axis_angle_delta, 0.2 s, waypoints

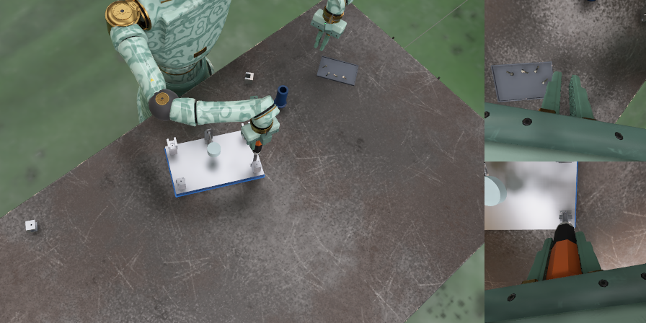R 593 -111 177, 1 -1 -100, 22 98 -1, 30. L 427 334 154, 9 -30 -95, -95 -31 1, 13. Base. Camera 1129 -754 1795, -29 31 -90, 65 76 6

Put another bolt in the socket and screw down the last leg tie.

right position: 0.0 0.1 -0.2; rotation: 0.79 0.07 -0.61 0.1; gripper: 0.1
left position: 0.0 0.0 0.0
